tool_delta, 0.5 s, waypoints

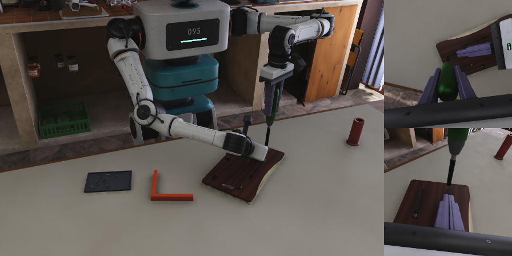R 259 731 1048, 47 57 67, 82 0 -58, 0. L 287 586 1094, 0 100 0, -71 0 -70, 32. Base. Camera 774, 1 52 85, 100 -2 0

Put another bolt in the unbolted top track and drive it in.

R497500501500499500505 L500500504500500500468 B500500500
